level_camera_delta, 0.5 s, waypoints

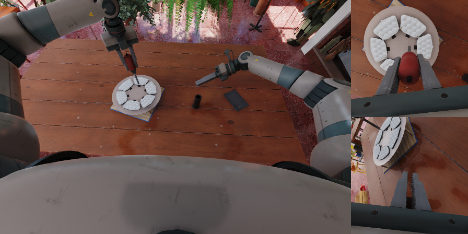R 136 585 502, -83 55 -7, 47 76 44, 10. L -222 462 506, 1 100 1, 89 -1 45, 36. Base. Camera 713, 0 90 43, 100 0 0

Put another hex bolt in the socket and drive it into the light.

R597509466439552465501 L398517471500500500464 B500500500
